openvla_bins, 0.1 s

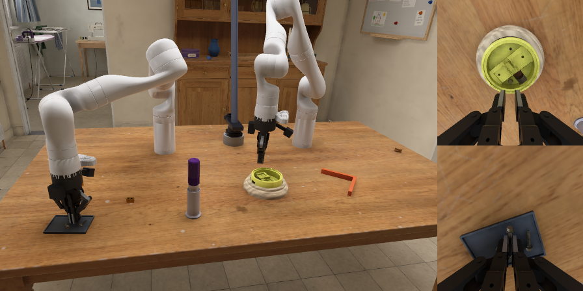R -413 198 891, -4 92 39, 95 15 -26, 4. L 149 36 1094, -5 92 39, -23 37 -90, 14. Camera 578, 4 -92 -39

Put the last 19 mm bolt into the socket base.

128 121 125 128 128 128 0 128 128 128 128 128 128 42
